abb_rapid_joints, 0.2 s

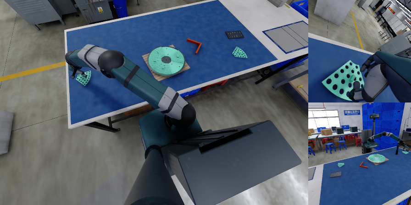R joints -42 59 59 25 -7, 613 512 31, 5 -5 -100, 68 73 -1, 19, tips 17 23 106, 17 70 108, 6 43 74. Torso joints 510. Base. Camera -7 155 676, 34 -12 -93, -33 -95 0
MoveAbsJ [-42.1,59.1,59.0,24.9,-6.6], vmax, fine, tool0;
g_MoveTo 18.5;
Set_thumb [16.9,23.3,106.2];
Set_index [16.9,70.4,107.7];
Set_middle [6.5,43.4,74.0];
Set_torso [510.3];
Set_base [0.0,0.0,0.0];

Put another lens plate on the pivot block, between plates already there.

MoveAbsJ [-42.1,60.5,58.6,23.9,-6.5], vmax, fine, tool0;
g_MoveTo 18.6;
Set_thumb [16.8,23.2,106.2];
Set_index [17.0,70.4,107.7];
Set_middle [6.5,43.4,74.1];
Set_base [-0.1,0.0,0.0];
